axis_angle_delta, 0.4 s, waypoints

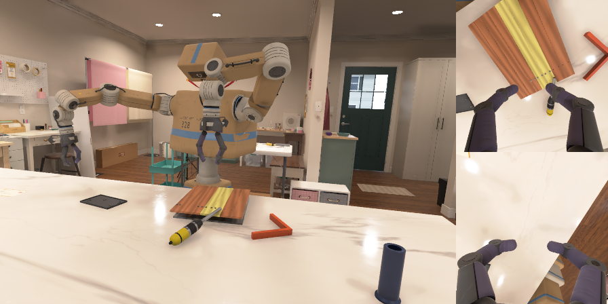R 469 -425 93, -9 11 -99, -80 -60 1, 46, tips 0 -32 130, 0 31 130. L 330 278 201, -1 0 -100, 0 100 0, 47, tips 0 32 146, 0 -32 147. Base. Camera 1062 880 378, -80 -58 -16, -59 81 4

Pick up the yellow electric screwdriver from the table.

right position: 0.1 0.0 0.0; gripper: 4.6; thumb: 0.0 0.0 0.0; index: 0.0 -0.1 0.0
left position: 0.0 0.1 0.0; thumb: 0.0 0.0 0.0; index: 0.0 0.0 0.0
base: -1.0 3.1 6.2
